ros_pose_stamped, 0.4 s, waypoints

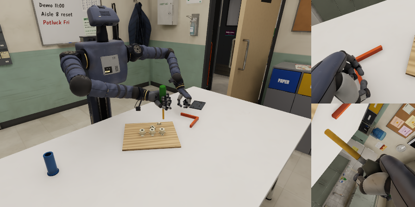R 575 69 197, 98 -8 -18, 7 100 -2, 0, tips 36 63 103, 20 34 72, 5 33 72, -9 28 69, -21 28 68. L 460 325 65, 6 -34 -94, -99 -15 -1, 3, tips 17 -34 106, 18 -60 108, 6 -43 74, -10 -40 66, -21 -39 59. Camera 1186 -617 624, -66 63 -41, 69 73 0
right_pose: {position: {x: 0.5755, y: 0.0692, z: 0.1973}, orientation: {x: 0.021, y: 0.768, z: -0.032, w: 0.640}}
right_gripper: {position: 0.0000}
right_thumb: {thumb_x: 0.0363, thumb_y: 0.0627, thumb_z: 0.1028}
right_index: {index_x: 0.0197, index_y: 0.0345, index_z: 0.0725}
right_middle: {middle_x: 0.0055, middle_y: 0.0328, middle_z: 0.0723}
right_ring: {ring_x: -0.0089, ring_y: 0.0284, ring_z: 0.0689}
right_little: {little_x: -0.0210, little_y: 0.0277, little_z: 0.0676}
left_pose: {position: {x: 0.4597, y: 0.3249, z: 0.0650}, orientation: {x: 0.747, y: -0.640, z: 0.137, w: 0.112}}
left_gripper: {position: 0.0030}
left_thumb: {thumb_x: 0.0173, thumb_y: -0.0338, thumb_z: 0.1063}
left_index: {index_x: 0.0180, index_y: -0.0601, index_z: 0.1079}
left_middle: {middle_x: 0.0065, middle_y: -0.0433, middle_z: 0.0740}
left_ring: {ring_x: -0.0099, ring_y: -0.0400, ring_z: 0.0663}
left_little: {little_x: -0.0210, little_y: -0.0392, little_z: 0.0595}

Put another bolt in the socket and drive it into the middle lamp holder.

right_pose: {position: {x: 0.5944, y: 0.0758, z: 0.1996}, orientation: {x: 0.195, y: 0.836, z: 0.065, w: 0.509}}
right_thumb: {thumb_x: 0.0344, thumb_y: 0.0657, thumb_z: 0.1020}
right_index: {index_x: 0.0218, index_y: 0.0455, index_z: 0.0556}
right_middle: {middle_x: 0.0054, middle_y: 0.0427, middle_z: 0.0563}
right_ring: {ring_x: -0.0100, ring_y: 0.0424, ring_z: 0.0503}
right_little: {little_x: -0.0221, little_y: 0.0405, little_z: 0.0460}
left_pose: {position: {x: 0.4426, y: 0.4192, z: 0.0743}, orientation: {x: 0.796, y: -0.589, z: 0.120, w: 0.074}}
left_gripper: {position: 0.0029}
left_thumb: {thumb_x: 0.0174, thumb_y: -0.0338, thumb_z: 0.1063}
left_index: {index_x: 0.0181, index_y: -0.0599, index_z: 0.1078}
left_middle: {middle_x: 0.0064, middle_y: -0.0433, middle_z: 0.0742}
left_ring: {ring_x: -0.0100, ring_y: -0.0399, ring_z: 0.0662}
left_little: {little_x: -0.0206, little_y: -0.0392, little_z: 0.0596}
